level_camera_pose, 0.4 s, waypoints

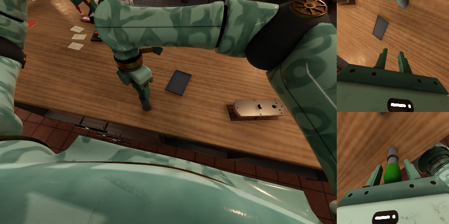R -102 346 247, 0 100 -1, 72 0 -69, 60. L -182 212 423, 43 90 -5, -90 43 11, 30. Base. Camera 485, 0 91 41, 100 0 0
R475587312500600499572500431060 L454553356543590495410543511030 B500500500

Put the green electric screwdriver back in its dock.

R474569312500600499572500431060
